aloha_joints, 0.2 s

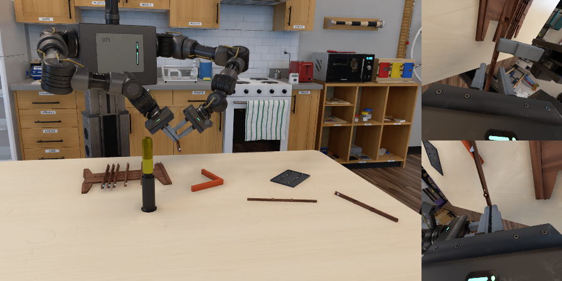R joints 75 16 -97 105 -42 -22 13, 477 72 130, 18 61 -77, -41 -67 -62, 3. L joints 82 36 -109 96 -40 36 -45, 437 108 135, -41 -67 -62, -18 -61 77, 26. Torso joints 755. Base. Camera 1668 -612 503, -78 56 -27, 58 81 2
[1.437, 0.628, -1.903, 1.681, -0.699, 0.628, -0.786, 0.24, 1.317, 0.283, -1.695, 1.837, -0.731, -0.389, 0.225, 0.03, 0.755, 0.000, 0.000, 0.000]

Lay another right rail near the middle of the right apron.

[1.439, 0.629, -1.902, 1.679, -0.700, 0.631, -0.787, 0.24, 1.316, 0.287, -1.695, 1.839, -0.730, -0.388, 0.224, 0.00, 0.755, 0.000, 0.000, 0.000]
